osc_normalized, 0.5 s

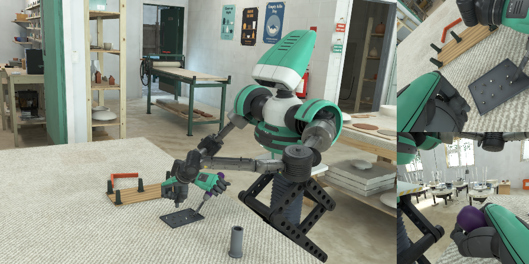R 309 1 76, -77 16 -62, -11 92 37, 0, tips 36 62 104, 20 35 72, 6 36 69, -9 32 63, -22 31 60. L 578 84 96, 0 1 -100, -15 99 1, 0, tips 21 -44 81, 17 -48 124, 6 -43 74, -10 -40 66, -22 -39 60. Base. Camera 1114 1171 686, -47 -84 -25, -88 48 5

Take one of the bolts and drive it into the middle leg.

[0.035, 0.010, 0.005, 0.000, 0.000, 0.000, 1.00, 0.000, 0.000, 0.000, 0.000, 0.000, 0.000, 0.000, 0.000, 0.000, 0.000, 0.000, 0.000, 0.000, 0.000, 0.000, 0.000, 0.000, 0.000, 0.000, 0.000, 0.000, 1.00, 0.000, 0.000, 0.000, 0.000, 0.000, 0.000, 0.000, 0.000, 0.000, 0.000, 0.000, 0.000, 0.000, 0.000, 0.000, 0.000, 0.000, 0.000]
